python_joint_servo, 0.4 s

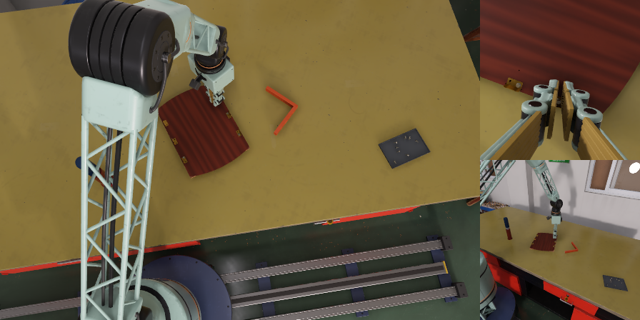R joints 24 40 108 1 32 32, 708 -297 44, 0 0 -100, 83 56 0, 6. Torso joints 25. Base. Camera 107 -308 1235, 30 -3 -95, -14 -99 -1
arm.servo_j([0.416, 0.705, 1.882, 0.011, 0.557, 0.553])
arm.gripper.move(0.006)
torso.move(0.025)
base.move(0.000, 0.000, 0.000)

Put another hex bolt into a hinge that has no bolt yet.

arm.servo_j([0.416, 0.708, 1.882, 0.011, 0.554, 0.532])
arm.gripper.move(0.000)
